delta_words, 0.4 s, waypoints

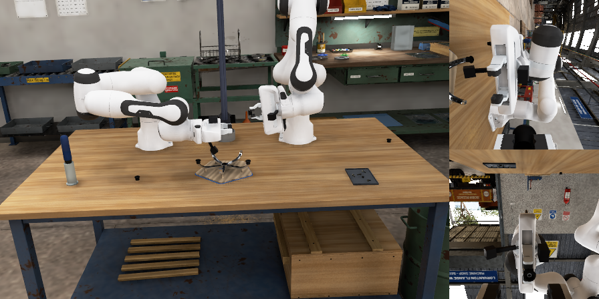R -4 542 1665, 100 0 1, -1 0 100, 42. L 97 481 1673, -99 12 0, -12 -99 0, 16. Camera 1493, -1 36 93, 100 4 0

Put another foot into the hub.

R right 0 L left 74 up 8 near 8 ccw 1 tipleft 6 close 16
